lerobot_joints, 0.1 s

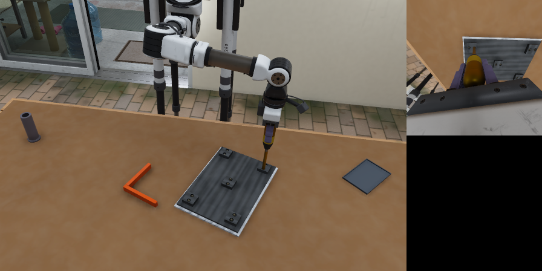R joints 6 105 -95 93 -75 84 1, 650 357 940, 0 0 -100, 100 -9 0, 35. Torso joints 620. Base. Camera 1552 299 1671, -75 -13 -64, -17 98 1
{"j1.pos": 5.5, "j2.pos": 105.0, "j3.pos": -95.3, "j4.pos": 92.7, "j5.pos": -75.0, "j6.pos": 84.1, "j7.pos": 0.6, "grip.pos": 32, "t1.pos": 619.9, "forward.pos": 0.0, "left.pos": 0.0, "turn_left.pos": 0.0}

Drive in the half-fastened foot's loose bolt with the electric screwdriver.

{"j1.pos": 5.5, "j2.pos": 104.6, "j3.pos": -95.6, "j4.pos": 92.6, "j5.pos": -75.4, "j6.pos": 83.7, "j7.pos": 0.6, "grip.pos": 1, "t1.pos": 619.9, "forward.pos": 0.0, "left.pos": -0.1, "turn_left.pos": 0.0}
